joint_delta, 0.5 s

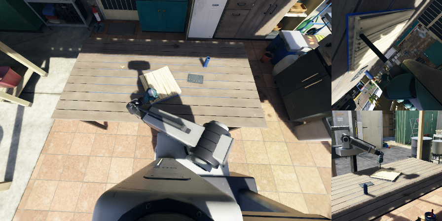R joints -59 63 54 -77 -97 22, 433 233 141, 18 -98 -4, 97 18 -18, 0, tips 36 66 101, 19 32 74, 5 29 74, -8 26 69, -20 27 70. Torso joints 690. Base. Camera 9 175 884, 36 1 -93, 3 -100 0

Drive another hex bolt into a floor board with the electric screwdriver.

R500501500500500504500t498503499i500499499m500500500r499503485l503500481 B500500500
